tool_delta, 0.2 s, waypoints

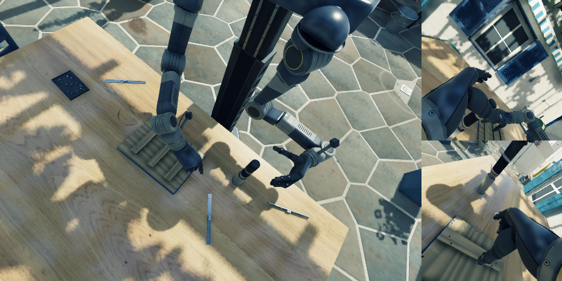R 57 838 286, 1 100 -6, 82 -4 -57, 71, tips 15 -12 123, 15 106 124, 6 44 74, -10 40 66, -21 39 59. L 332 639 235, -98 -9 17, 16 11 98, 96, tips 15 12 123, 21 -106 124, 4 -106 125, -12 -107 122, -28 -104 102. Base. Camera 907, 15 89 42, 99 -17 0

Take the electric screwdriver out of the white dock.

R500500500500500500499t500500500i500500500m500500499r500500500l500500500 L470503498500500500500t500500500i500500500m500500500r500500500l500499500 B500500500
